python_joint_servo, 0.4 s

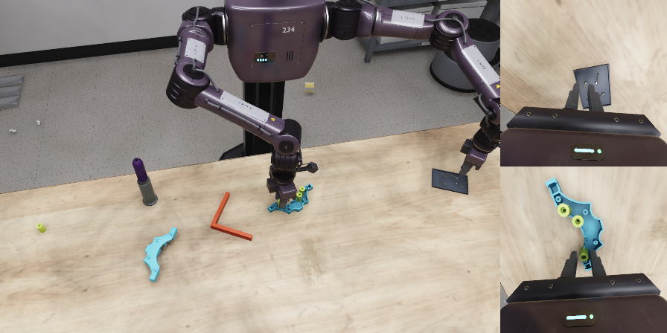R joints 97 10 -115 86 -67 9 65, 482 -16 32, 0 0 -100, 98 20 0, 24. L joints 101 73 -118 63 -77 12 -47, 437 593 51, -2 -3 -100, 79 -61 0, 16. Torso joints 652. Base. Camera 1183 -183 1108, -62 6 -79, 10 99 0
right.servo_j([1.701, 0.179, -2.003, 1.501, -1.171, 0.149, 1.126])
right.gripper.move(0.024)
left.servo_j([1.758, 1.272, -2.060, 1.104, -1.338, 0.209, -0.822])
left.gripper.move(0.016)
torso.move(0.652)
base.move(0.000, 0.000, 0.000)

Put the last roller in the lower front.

right.servo_j([1.708, 0.182, -1.998, 1.507, -1.178, 0.153, 1.129])
right.gripper.move(0.031)
base.move(0.000, 0.000, 0.001)
